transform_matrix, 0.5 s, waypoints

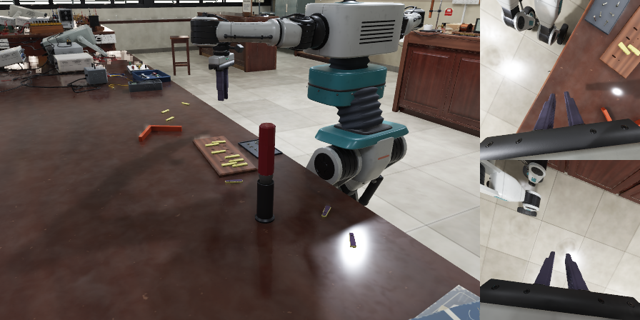R 391 -337 118, -1 0 -100, 100 9 -1, 27. L 367 349 114, 0 -1 -100, -53 85 -1, 23. Base. Camera -915 1088 489, 77 -49 -40, -54 -84 0
right matrix: -0.089 0.996 -0.005 0.391 0.996 0.089 -0.003 -0.337 -0.002 -0.006 -1.000 0.118; gripper: 0.027
left matrix: -0.848 -0.530 -0.003 0.367 -0.530 0.848 -0.011 0.349 0.008 -0.008 -1.000 0.114; gripper: 0.023
base: 0.000 0.000 0.000

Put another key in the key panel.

right matrix: -0.129 0.992 -0.001 0.404 0.992 0.129 -0.001 -0.322 -0.001 -0.001 -1.000 0.118
left matrix: -0.825 -0.564 -0.008 0.354 -0.564 0.825 -0.009 0.363 0.012 -0.003 -1.000 0.114
base: 0.000 0.000 0.273
